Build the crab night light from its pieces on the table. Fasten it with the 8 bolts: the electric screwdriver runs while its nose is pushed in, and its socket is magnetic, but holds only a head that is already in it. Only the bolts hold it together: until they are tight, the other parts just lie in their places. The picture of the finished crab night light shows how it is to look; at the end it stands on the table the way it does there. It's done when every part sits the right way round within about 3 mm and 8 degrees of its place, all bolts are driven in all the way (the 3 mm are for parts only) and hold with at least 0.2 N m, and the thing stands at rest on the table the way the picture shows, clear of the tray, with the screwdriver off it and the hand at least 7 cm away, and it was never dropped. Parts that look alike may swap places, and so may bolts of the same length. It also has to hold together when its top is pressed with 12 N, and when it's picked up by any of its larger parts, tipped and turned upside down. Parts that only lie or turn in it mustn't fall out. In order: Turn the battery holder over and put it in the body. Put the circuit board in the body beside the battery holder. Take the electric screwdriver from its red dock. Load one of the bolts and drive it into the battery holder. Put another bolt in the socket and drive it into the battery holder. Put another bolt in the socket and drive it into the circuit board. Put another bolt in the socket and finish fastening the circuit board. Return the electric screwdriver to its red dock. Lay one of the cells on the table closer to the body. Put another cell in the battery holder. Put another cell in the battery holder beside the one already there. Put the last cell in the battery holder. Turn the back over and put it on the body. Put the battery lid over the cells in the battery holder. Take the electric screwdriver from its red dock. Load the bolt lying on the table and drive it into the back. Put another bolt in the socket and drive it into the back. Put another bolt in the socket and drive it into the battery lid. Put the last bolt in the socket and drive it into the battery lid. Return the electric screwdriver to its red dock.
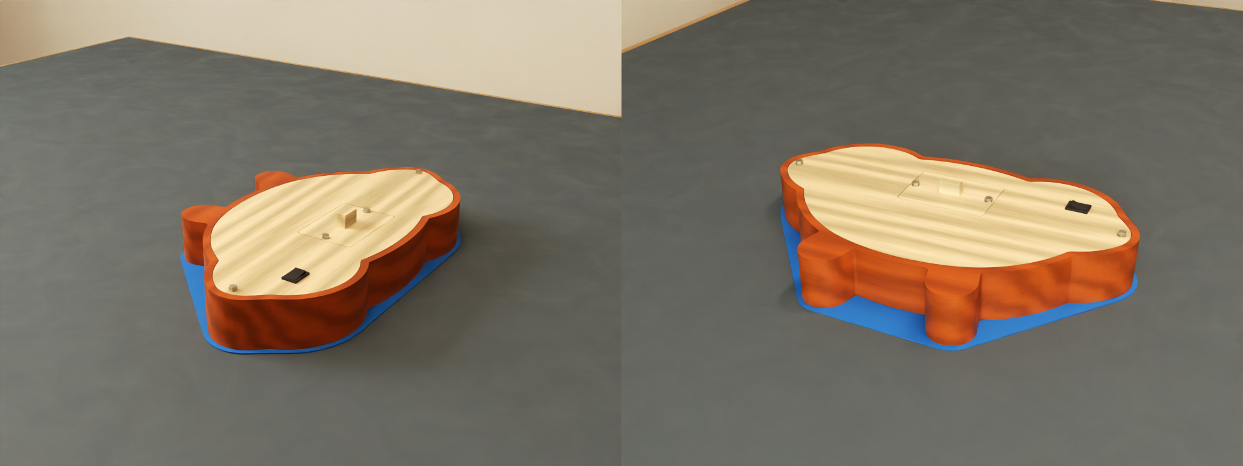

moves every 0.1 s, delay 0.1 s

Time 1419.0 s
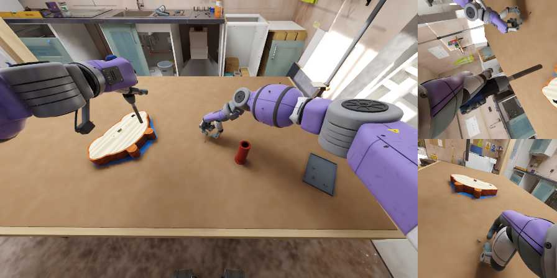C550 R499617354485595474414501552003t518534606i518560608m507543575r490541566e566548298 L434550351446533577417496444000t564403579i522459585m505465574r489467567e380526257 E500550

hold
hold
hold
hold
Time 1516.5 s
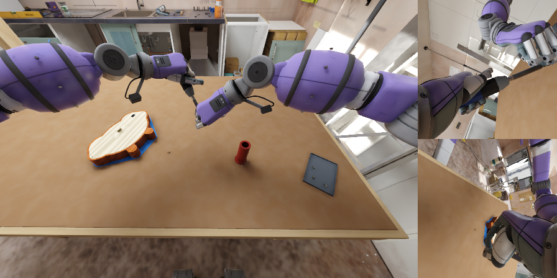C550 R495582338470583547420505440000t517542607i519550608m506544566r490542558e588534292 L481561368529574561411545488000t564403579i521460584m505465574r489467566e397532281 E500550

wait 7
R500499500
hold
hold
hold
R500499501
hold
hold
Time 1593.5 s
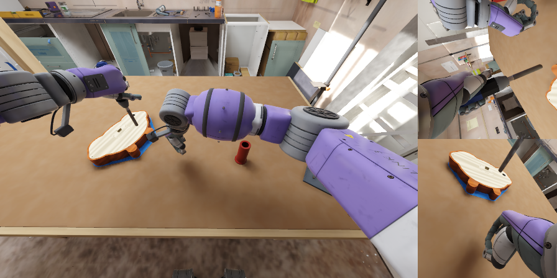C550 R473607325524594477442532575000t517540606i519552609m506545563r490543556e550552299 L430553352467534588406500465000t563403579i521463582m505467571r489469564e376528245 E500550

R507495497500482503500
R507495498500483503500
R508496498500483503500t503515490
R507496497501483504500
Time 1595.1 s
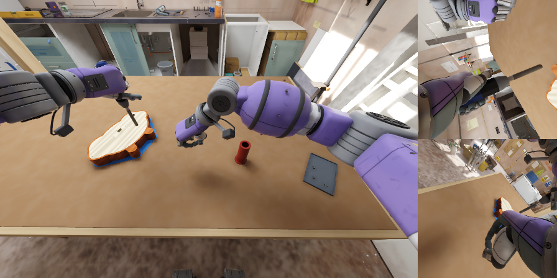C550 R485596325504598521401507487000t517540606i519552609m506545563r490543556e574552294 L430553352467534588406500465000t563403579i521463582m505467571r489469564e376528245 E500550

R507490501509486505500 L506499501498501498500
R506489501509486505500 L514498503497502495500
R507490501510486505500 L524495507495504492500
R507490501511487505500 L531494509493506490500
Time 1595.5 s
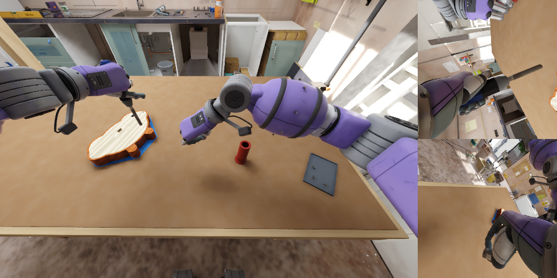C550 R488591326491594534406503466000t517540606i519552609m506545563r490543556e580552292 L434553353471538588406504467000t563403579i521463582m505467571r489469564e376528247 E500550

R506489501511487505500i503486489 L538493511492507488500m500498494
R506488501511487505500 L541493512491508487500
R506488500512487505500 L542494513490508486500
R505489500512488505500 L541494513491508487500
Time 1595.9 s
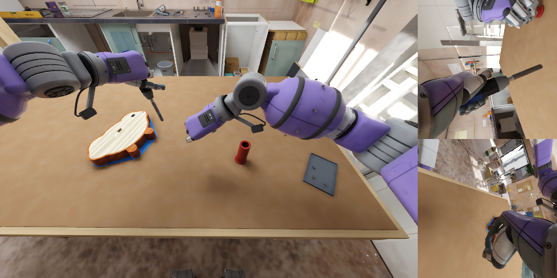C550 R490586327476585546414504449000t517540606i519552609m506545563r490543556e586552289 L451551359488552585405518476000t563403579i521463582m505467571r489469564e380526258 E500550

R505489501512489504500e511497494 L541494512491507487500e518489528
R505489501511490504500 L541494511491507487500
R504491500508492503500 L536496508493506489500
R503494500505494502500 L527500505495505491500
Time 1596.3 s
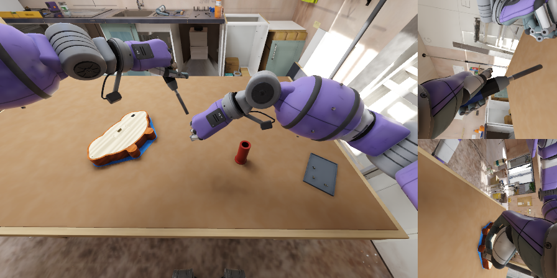C550 R491580327462575555423508436000t517540606i519552609m506545563r490543556e590551286 L470549364508563577407533483000t563403579i521463582m505467571r489469564e388522271 E500550

R501497500503497501500 L519505501497503494500
L513509496498502497500
Rt504515490 L510512494
L508512494
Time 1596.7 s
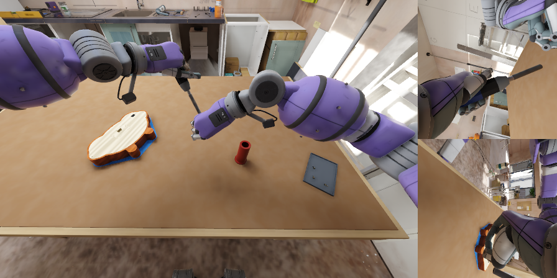C550 R492579327459572556426510434000t517540606i519552609m506545563r490543556e592552285 L478552363516565574409539485000t563403579i521463582m505467571r489469564e392523276 E500550

L505508496
hold
L500500499
hold
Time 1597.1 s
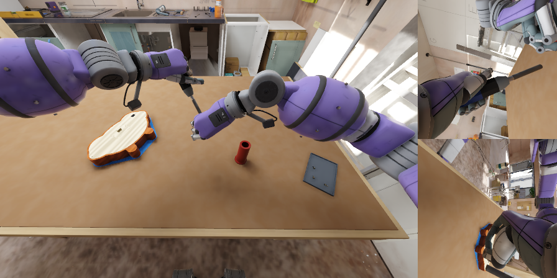C550 R492579327459572556426510434000t517540606i519552609m506545563r490543556e592552285 L479555362516565574409539485000t563403579i521463582m505467571r489469564e392527276 E500550

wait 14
Rt504515491
hold
Ri503485489
hold
hold
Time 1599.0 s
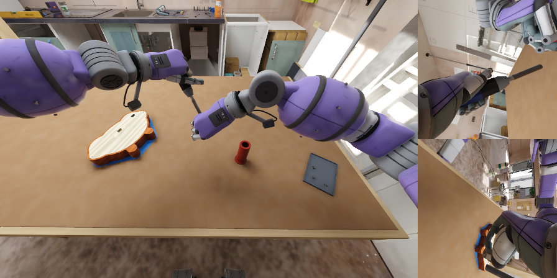C550 R492579327459572556426510434000t517540606i519552609m506545563r490543556e592552285 L479555362516565574409539485000t563403579i521463582m505467571r489469564e392527276 E500550

hold
hold
hold
hold
hold
hold
hold
hold
Ri503485488
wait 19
Rt505515491
hold
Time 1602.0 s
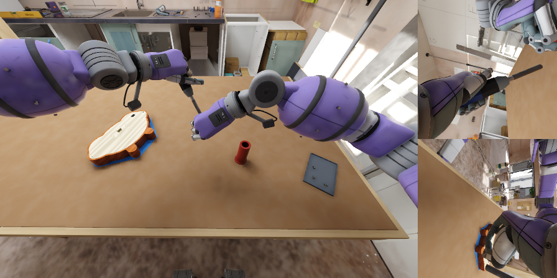C550 R492579327459572556426510434000t517540606i519552609m506545563r490543556e592552285 L479555362516565574409539485000t563403579i521463582m505467571r489469564e392527276 E500550

hold
hold
hold
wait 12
Rt502515491
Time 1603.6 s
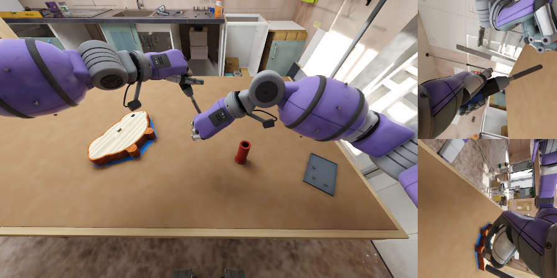C550 R492579327459572556426510434000t518540607i519552609m506545563r490543556e592552285 L479555362516565574409539485000t563403579i521463582m505467571r489469564e392527276 E500550

hold
hold
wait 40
Rt501515490
hold
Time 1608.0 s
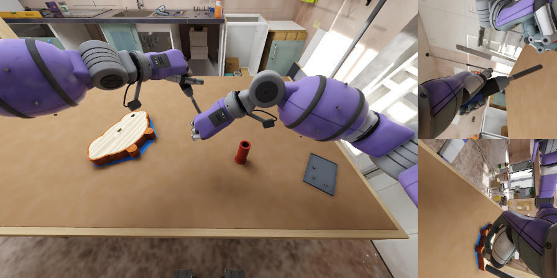C550 R492579327459572556426510434000t518540607i519551609m506545563r490543556e592552285 L479555362516565574409539485000t563403579i521463582m505467571r489469564e392527276 E500550

hold
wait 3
R501500502
R503502507
R505504513
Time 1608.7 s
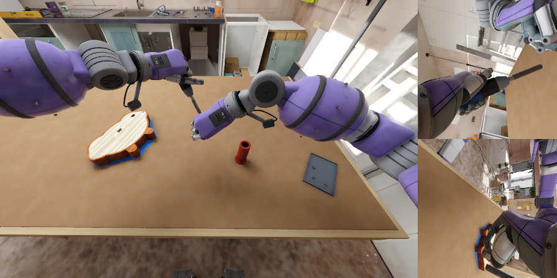C550 R492579327459572556426510434000t518540607i519552609m506545563r490543556e592552285 L479555362516565574409539485000t563403579i521463582m505467571r489469564e392527276 E500550

R505504516
R505503517
R505503515
R504502511
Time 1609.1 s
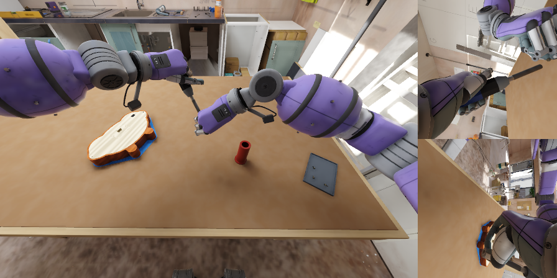C550 R494581334459572556426509434000t518540607i519552609m506545563r490543556e590552286 L479555362516565574409539485000t563403579i521463582m505467571r489469564e392527276 E500550

R501500506
R499497502
hold
R500499500
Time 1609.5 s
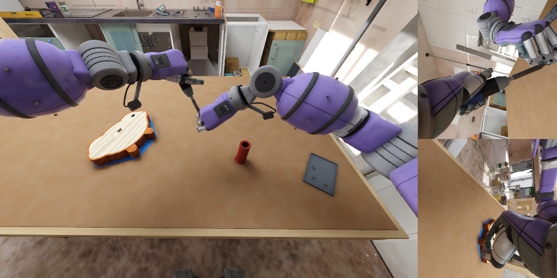C550 R495581337459572556426509434000t518540607i519552609m506545563r490543556e589552286 L479555362516565574409539485000t563403579i521463582m505467571r489469564e392527276 E500550

hold
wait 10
R500499500
R499499501
hold
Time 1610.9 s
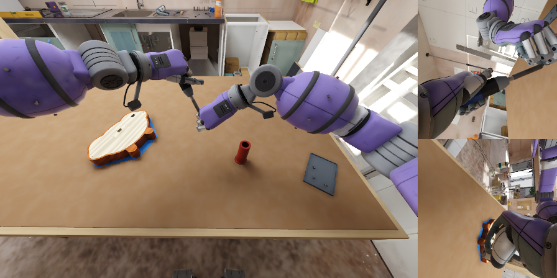C550 R495581337459572556426510434000t518540607i519552609m506545563r490543556e589552286 L479555362516565574409539485000t563403579i521463582m505467571r489469564e392527276 E500550

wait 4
R499499500
hold
hold
hold
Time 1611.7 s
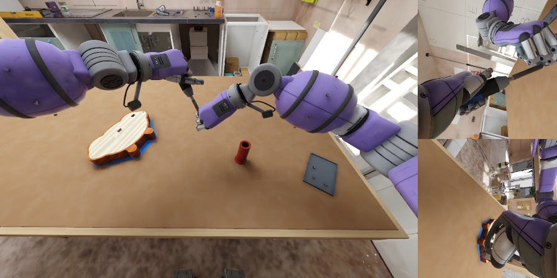C550 R494580338459572556426510434000t518540607i519551609m506545563r490543556e589552287 L479555362516565574409539485000t563403579i521463582m505467571r489469564e392527276 E500550

R500499500
hold
R500499501
Rt501515490
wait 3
Lr500498496
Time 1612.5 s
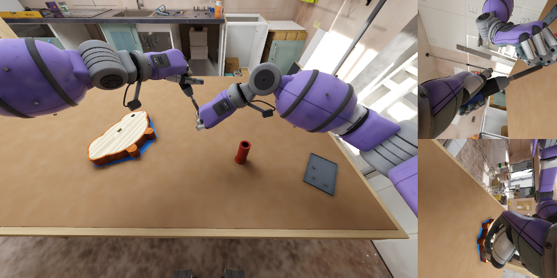C550 R494580338459572556426510434000t518540607i519552609m506545563r490543556e588552287 L479555362516565574409539485000t563403579i521463582m505467571r489469564e392527276 E500550

hold
hold
Lm500498494
hold
Li501500494
hold
Lr500498496
Li500500494
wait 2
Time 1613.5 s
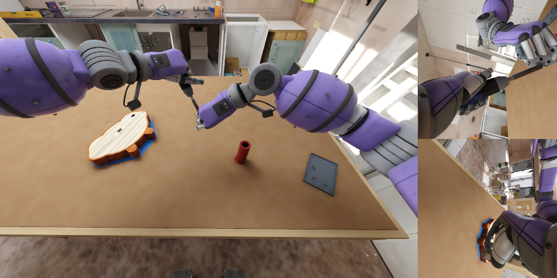C550 R494580338459572556426510434000t518540607i519552609m506545563r490543556e588552287 L479555362516565574409539485000t563403579i521463582m505468570r489469563e392527276 E500550

R500500499501501499500
R499500499503505498500
R499499499505508496500 Lm500498494
R499499499505510496500
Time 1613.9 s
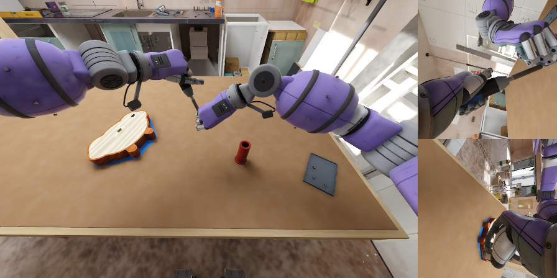C550 R494580338462571559424512437000t518540607i519552609m506545563r490543556e589552287 L479555362516565574409539485000t563403579i521464581m505468570r489469563e392527276 E500550

R499499498505510496500 Lr500498496
R499500498505509496500
R498500499506509496500t501514491 L500499500
R498499500506510495500
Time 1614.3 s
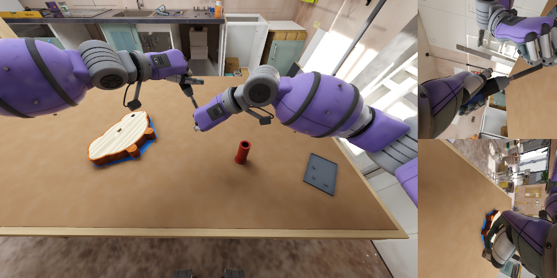C550 R494580338476568569416522449000t518540606i519552609m506545563r490543556e590550287 L479555362516565574409539485000t563403579i521464581m505468570r489469563e392527276 E500550

R499499500505510495500
R499500500505510496500
R499501499505510496500
R498501499505510495500
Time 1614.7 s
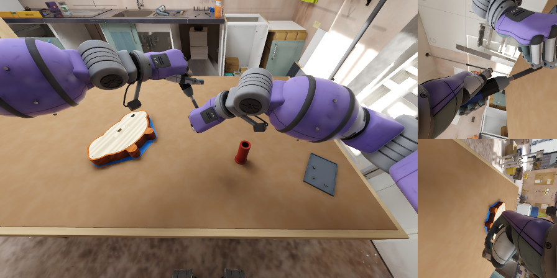C550 R494580338491563577412531465000t517540606i519552609m506545563r490543556e587550288 L479555362516565574409539485000t563403579i521464581m505468570r489469563e393527276 E500550

R499501500504508496500
R499500499503504498500
hold
hold
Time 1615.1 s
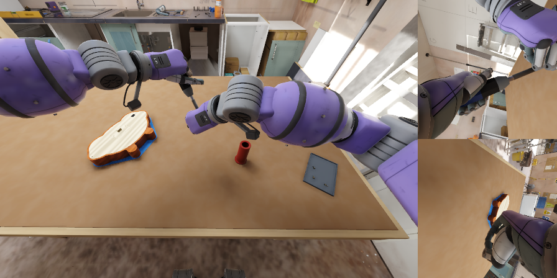C550 R494580338503559581410537476000t517540606i519552609m506545563r490543556e584551290 L479555362516565574409539485000t563403579i521464581m505468570r489469563e393527276 E500550

R500500500
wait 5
R501501499
hold
hold
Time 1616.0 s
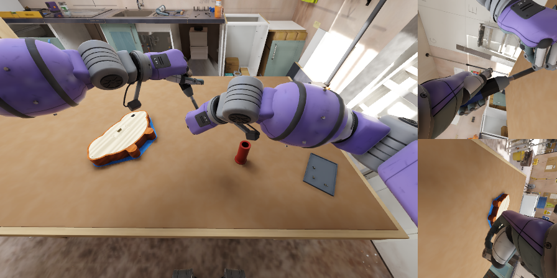C550 R494580338503558581410537477000t517540606i519552609m506545563r490543556e584551290 L479555362516565574409539485000t563403579i521464581m505468570r489469563e392527276 E500550

Li500500494
hold
hold
hold
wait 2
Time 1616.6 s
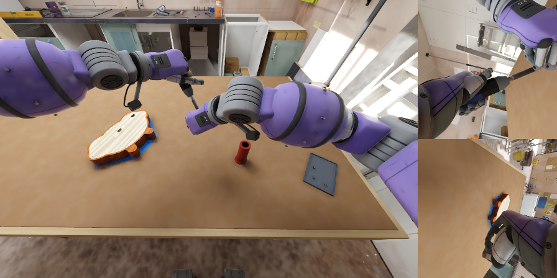C550 R494580338503559581410537476000t517540606i519552609m506545563r490543556e584551290 L479555362516565574409539485000t563403579i521464581m505468570r489469563e392527276 E500550

Rt502511493i503487490
Rt501508496i502490493
Rt501505497i502493494
Rt501504498i502494495
Rt501503498i500495496
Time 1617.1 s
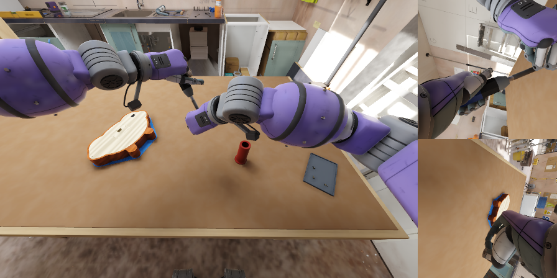C550 R494580338503559581410537476000t517540606i520552609m506545563r490543556e584551290 L479555362516565574409539485000t563403579i521464581m505468570r489469563e392527276 E500550

Ri497498499m500500501
Rt501502499m500499502r500499502 Li501500494
Rt502502500i500498499m500499503r500499503 Lr500498496
Ri500499499m500499504r500499503
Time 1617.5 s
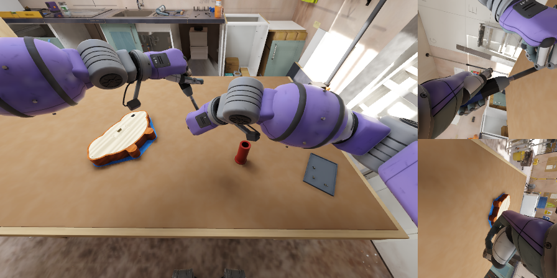C550 R495580338503559581410537476000t516541606i519550608m507545563r490543556e584551290 L479555362516565574409539485000t563403579i521464581m505468570r489470562e392527276 E500550

Rr500499503
Rt501501500m500500503 Lm500498494
Rm500500503r500499502
Rr500499502
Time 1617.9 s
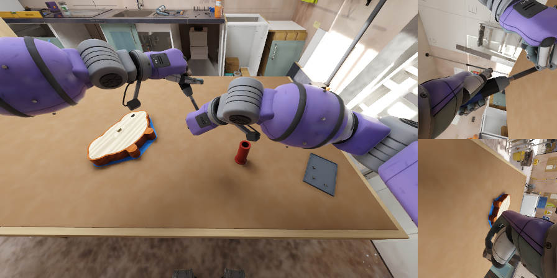C550 R495580338503559581410537476000t516541606i519550608m507544567r490542560e584552290 L479555362516565574409539485000t563403579i521465581m505468569r489470562e392526276 E500550

Li500500494
Rm500500501 Lr500498496
Rr500500501
Rm500500501 Li500500493
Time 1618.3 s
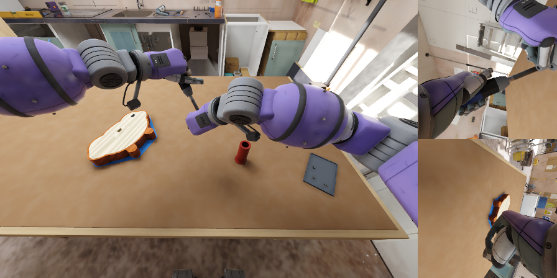C550 R495580338503559581410537476000t516541606i519550608m507544569r490541562e584552290 L479555362516565574409539485000t563403579i521465581m505469569r489470562e392526276 E500550

hold
hold
Lm500498494
hold
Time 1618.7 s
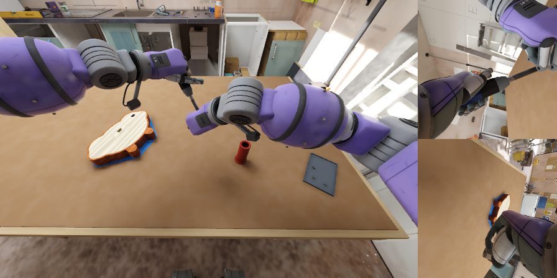C550 R495580338503559581410537476000t516541606i519550608m507544570r490541563e584552290 L479555362516565574409539485000t563403579i521465580m505469569r489470561e392526276 E500550

hold
Lr500498496
hold
hold
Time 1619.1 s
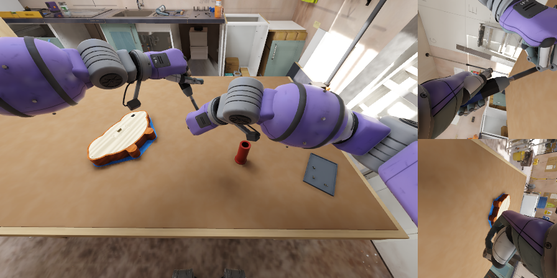C550 R495580338503559581410537476000t516541606i519550608m507544570r490541563e584552290 L479555362516565574409539485000t563403579i521465580m505469568r489470561e392526276 E500550

hold
hold
hold
hold
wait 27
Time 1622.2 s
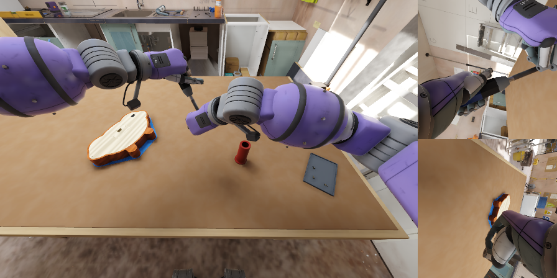C550 R495580338503559581410537476000t516541606i519550608m507544570r490541563e584552290 L479555362516565574409539485000t563403579i521466580m505469568r489470561e392526276 E500550

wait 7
L498496502
L494489505
R500500501m500500501 L491485507500499500500m500498494
Ri500499499 L489485507
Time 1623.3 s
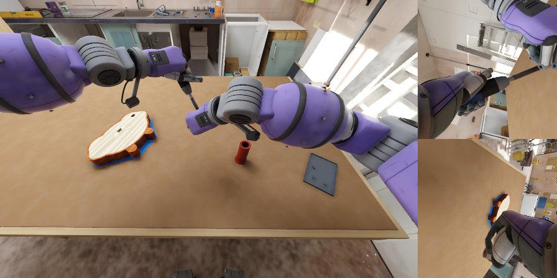C550 R494580338503558581410537476000t516541606i519550608m507544570r490541563e584551290 L478553363516565574409539485000t563403579i521466580m505469568r489471561e392524276 E500550

L485490508500497502500
R500500499 L479497510501494505500
R500497495 L472505514502491507500
R500493490 L466510517502488509500
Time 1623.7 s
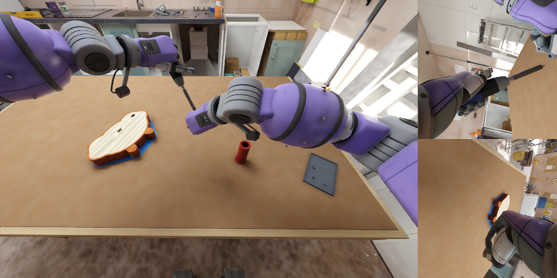C550 R494580338503558581410537476000t516541606i519550608m507543571r490541563e584551290 L471549367510565576409536482000t563403579i521466580m505469568r489471561e392520275 E500550

R504492488498500500500 L463511517503487510500
R511494489496498499500 L463512516503487510500
R523498489493496498500 L463513517503487510500
R535501489490495498500 L463513518503487510500
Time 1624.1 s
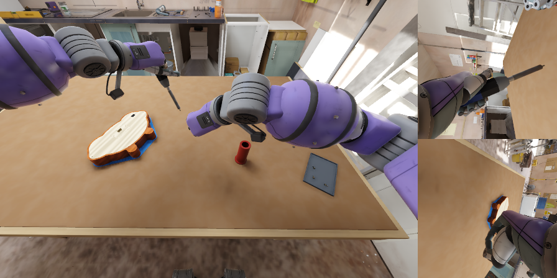C550 R497577334503561579411537474000t516541606i519550608m507543571r490541563e587550289 L455554375487561578409524466000t563403579i521466580m505469568r489471561e390525274 E500550

R541502489488494498500 L464511518503487510500
R543501488487493497500 L464512517503487510500e503506503
R544500488487494497500 L464512517503487510500
R544500488488494497500 L465512518503487510500
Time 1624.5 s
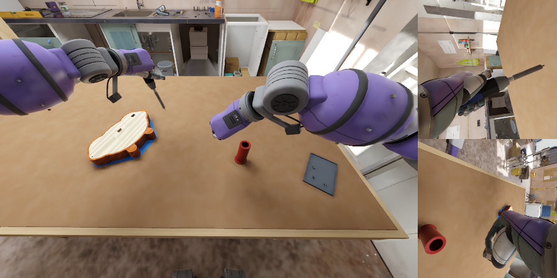C550 R513578328498573568415535461000t516541606i519550608m507543571r490541563e600544280 L437559383463554576415513450000t563403579i521466580m505469568r489471561e391529274 E500550

R544501488489495497500 L465513518503487510500
R546500488490495498500 L464513519503487510500
R546499488490495498500 L465513517503487510500
R545499488490496498500 L469512516502488509500
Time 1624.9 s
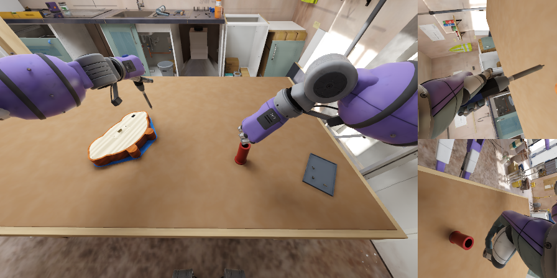C550 R536576322496583556420531449000t516541606i519550608m507543571r490541563e615537268 L424562391442543569425503434000t563403579i521466580m505470568r489471561e398530277 E500550

R545499488491496497500 L476511512502491507500
R544499487491495497500 L486510508501495504500e506505506
R544500486491495498500e511491480 L493510503500497502500
R544501486491496498500 L498507501
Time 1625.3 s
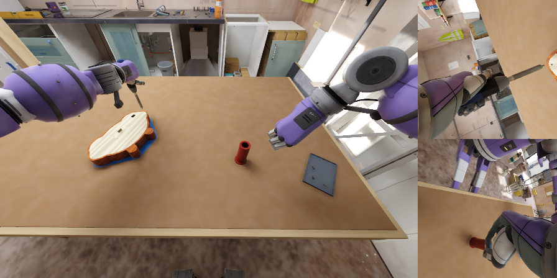C550 R556575315496590544425526440000t516541606i519550608m507543571r490541563e621534257 L413567396429534561434498425000t563403579i521466580m505470568r489471561e402534281 E500550

R544502487491496497500 L500503500
R542505488490495497500
R540510490490495497500
R537519491490496497500
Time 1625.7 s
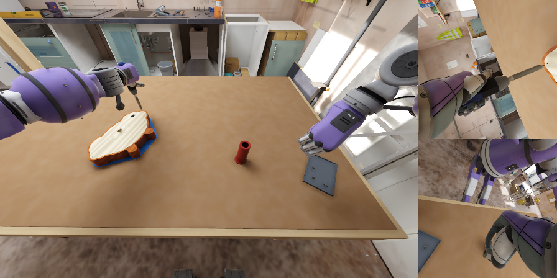C550 R570580310495595531430519431000t516541606i519550608m507543571r490541563e621535251 L408572396428533560435497424000t563403579i521466580m505470568r489471561e399538282 E500550

R535527492490496497500
R532530492491495497500
R531531492491495497500
R531532492491495498500
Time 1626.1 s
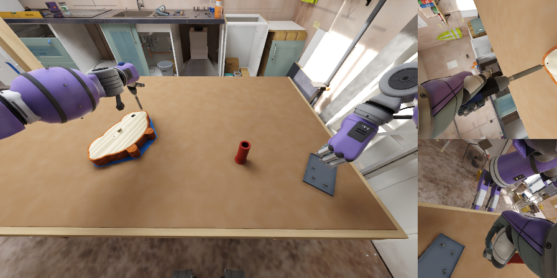C550 R584588307496598519435512425000t516541606i519550608m507543571r490541563e621537250 L408572396428533560435497424000t563403579i521466580m505470568r489471561e399538282 E500550

R529531492491496498500
R526529493492496497500e496506508
R521524494494497497500
R515515497496498498500
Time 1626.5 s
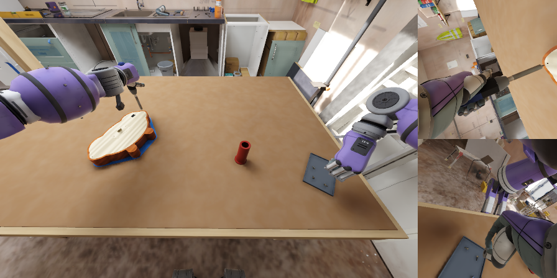C550 R597602303498600505440503420000t516541606i519550608m507543571r490541563e619540253 L408572396428533560435497424000t563403579i521466580m505470568r489471561e399538282 E500550

R509508498
R503503499
hold
R500500500500499500500
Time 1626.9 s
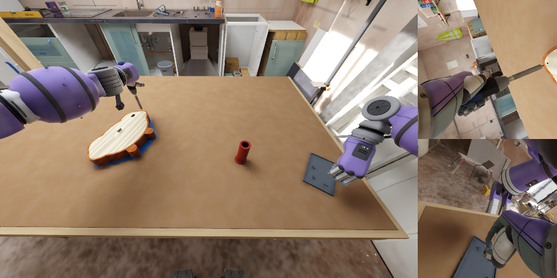C550 R602608301500600500443500418000t516541606i519550608m507543571r490541563e618541255 L408572396428533560435497424000t563403579i521466580m505470568r489471561e399538282 E500550

hold
R500500500500500500500
hold
hold
hold
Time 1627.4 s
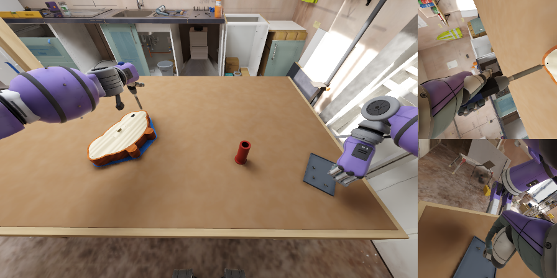C550 R603608301500600500443500418000t516541606i519550608m507543571r490541563e618541255 L408572396428533560435497424000t563403579i521466580m505470568r489471561e399538282 E500550

hold
hold
hold
hold
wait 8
